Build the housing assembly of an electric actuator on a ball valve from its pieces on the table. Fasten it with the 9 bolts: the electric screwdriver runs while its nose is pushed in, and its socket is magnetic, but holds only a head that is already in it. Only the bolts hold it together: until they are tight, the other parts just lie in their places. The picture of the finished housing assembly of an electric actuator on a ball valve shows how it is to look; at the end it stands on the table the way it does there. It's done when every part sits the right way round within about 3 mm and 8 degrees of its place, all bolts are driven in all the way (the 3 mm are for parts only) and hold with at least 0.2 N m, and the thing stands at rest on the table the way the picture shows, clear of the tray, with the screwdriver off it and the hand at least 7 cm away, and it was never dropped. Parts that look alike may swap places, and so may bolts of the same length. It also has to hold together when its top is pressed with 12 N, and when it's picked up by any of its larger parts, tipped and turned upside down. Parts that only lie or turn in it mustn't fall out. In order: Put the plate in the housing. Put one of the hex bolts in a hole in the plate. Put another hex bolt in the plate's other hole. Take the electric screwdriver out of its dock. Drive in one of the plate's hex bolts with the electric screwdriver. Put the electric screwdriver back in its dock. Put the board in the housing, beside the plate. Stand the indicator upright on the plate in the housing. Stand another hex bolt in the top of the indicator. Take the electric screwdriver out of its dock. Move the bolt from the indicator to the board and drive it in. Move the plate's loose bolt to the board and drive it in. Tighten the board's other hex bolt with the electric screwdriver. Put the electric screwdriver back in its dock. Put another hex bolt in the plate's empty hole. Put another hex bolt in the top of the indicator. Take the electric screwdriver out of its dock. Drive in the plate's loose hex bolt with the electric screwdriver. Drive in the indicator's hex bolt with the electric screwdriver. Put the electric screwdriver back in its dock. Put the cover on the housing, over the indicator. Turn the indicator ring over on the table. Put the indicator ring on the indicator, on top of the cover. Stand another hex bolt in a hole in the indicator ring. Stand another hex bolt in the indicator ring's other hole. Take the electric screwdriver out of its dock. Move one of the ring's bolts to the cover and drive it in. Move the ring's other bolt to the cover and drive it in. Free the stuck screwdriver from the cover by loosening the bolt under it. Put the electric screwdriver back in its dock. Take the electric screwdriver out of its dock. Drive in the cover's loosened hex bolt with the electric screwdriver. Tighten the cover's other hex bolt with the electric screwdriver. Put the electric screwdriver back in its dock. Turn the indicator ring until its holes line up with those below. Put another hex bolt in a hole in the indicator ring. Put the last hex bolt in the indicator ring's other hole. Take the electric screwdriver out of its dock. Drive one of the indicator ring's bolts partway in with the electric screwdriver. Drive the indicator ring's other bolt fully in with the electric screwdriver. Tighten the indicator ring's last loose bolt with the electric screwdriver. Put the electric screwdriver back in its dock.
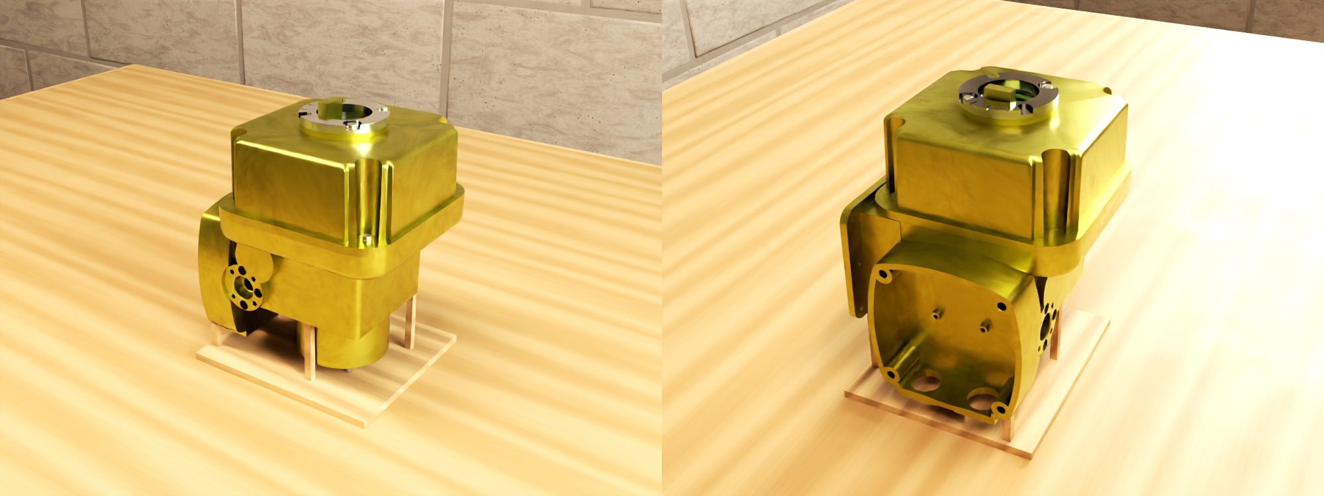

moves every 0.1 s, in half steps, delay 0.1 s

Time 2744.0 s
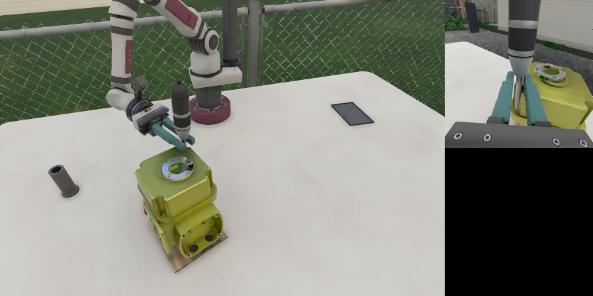C541 R478589357570515430429500429016

R497500495500536500500
R495500496500538500500
R496500497500538500500
R496500497500538500500
R495500496500538500500
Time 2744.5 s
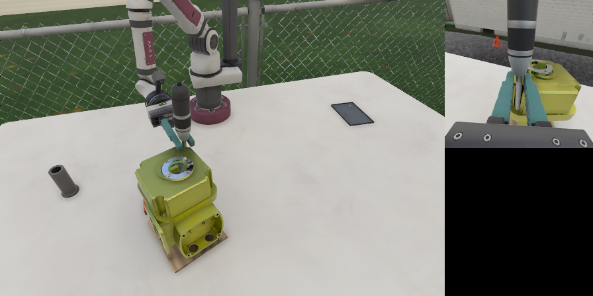C541 R477589356542515410409500458016

R495502498500532500500
R496502500500518500500
hold
hold
R502500499500500500483
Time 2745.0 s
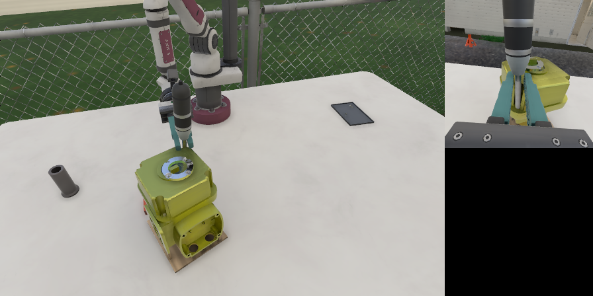C541 R476590355525515404403500475016

hold
hold
hold
R503500501
hold
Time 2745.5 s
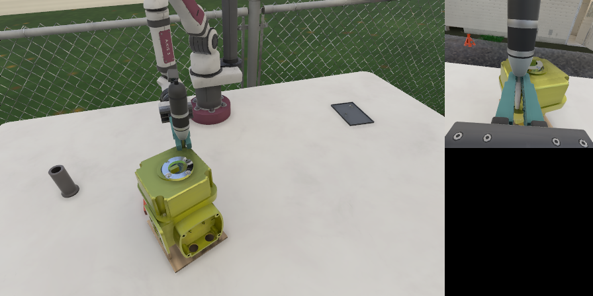C541 R476590355524515404403499476010

R504500500501494497500
R507498501501482497500
R508498502500470496500
R506498503500466496500
R506498503500466496500
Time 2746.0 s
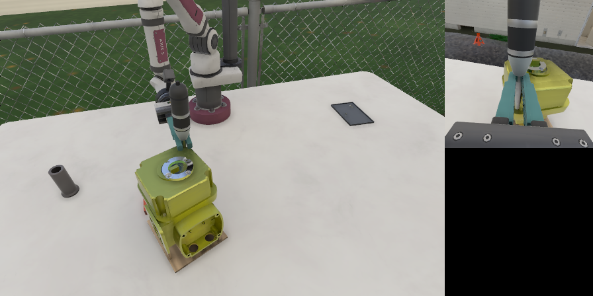C541 R477590355538516409408499462010

R506500503501466497500
R505500504501466497500
R506500506501466497500
R506500506501466497500
R505500504501468497500
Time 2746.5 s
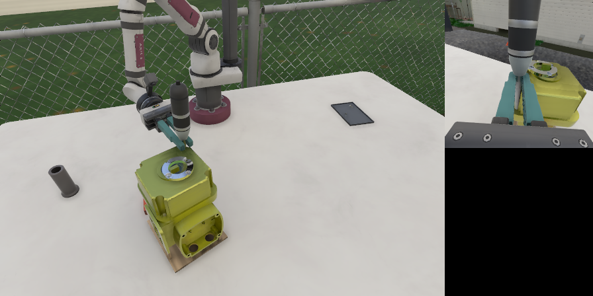C541 R478590356564515425424499435010

R505498504501466497500
R505500504501466497500
R504500507501468497500
R504500507501468497500
R506500506502466499500
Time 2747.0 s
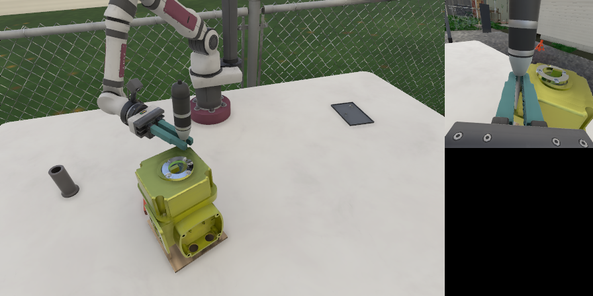C541 R478589358584515448448499415010

R505500504504466498500
R504500507504466498500
R502500508504468498500
R503500505504474498500
R502500504504486498500
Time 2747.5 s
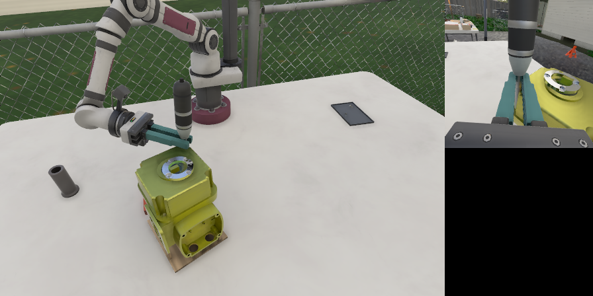C541 R479589359596516476476499403010

hold
hold
R504502503504498498500
hold
hold
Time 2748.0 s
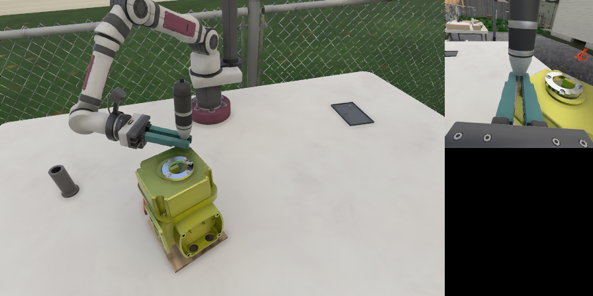C541 R479589359597516480480498402010

hold
hold
hold
R501502502504500498515
R502502504504500498507
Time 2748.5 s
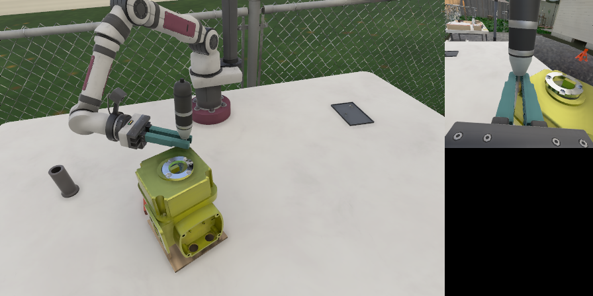C541 R479589359597516480480499402010

hold
R501500502
hold
R501498497500510500500
R500498496499526498500
